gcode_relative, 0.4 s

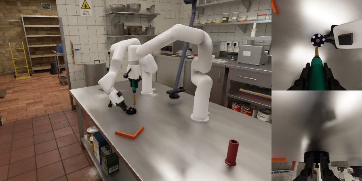R 455 -66 35, -42 54 -73, -79 -61 0, 16. L 383 -27 218, 0 0 -100, 36 -93 0, 33. Camera 1022 1076 584, -48 -82 -31, -86 51 -2

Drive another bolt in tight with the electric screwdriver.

T1 G91 G1 X0.0 Y0.0 Z0.0 A0.0 B0.0 C0.0 S0.0
T2 G91 G1 X1.7 Y1.7 Z-5.6 A0.0 B0.0 C-2.6 S0.0
